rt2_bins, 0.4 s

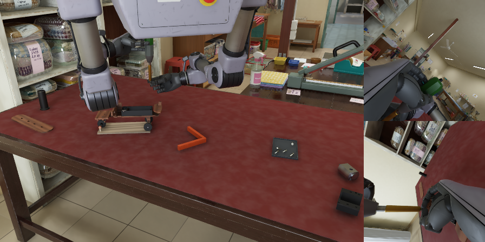R 485 -25 976, -40 92 0, 86 37 -35, 0, tips 15 39 108, 21 51 109, 5 44 68, -12 41 60, -27 39 54. L 459 -21 1159, -37 -93 -4, -90 37 -21, 25, tips 15 -25 125, 22 -65 126, 5 -65 125, -12 -66 121, -31 -59 109. Base. Camera -755 219 1391, 86 -27 -43, -30 -95 -1

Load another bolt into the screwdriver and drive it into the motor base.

0 129 127 124 107 118 125 254 128 128 128 128 128 128 128 128 128 128 128 128 128 128 128 128 128 128 128 128 128 229 128 128 128 128 128 128 128 128 128 128 128 128 128 128 128 128 128 128
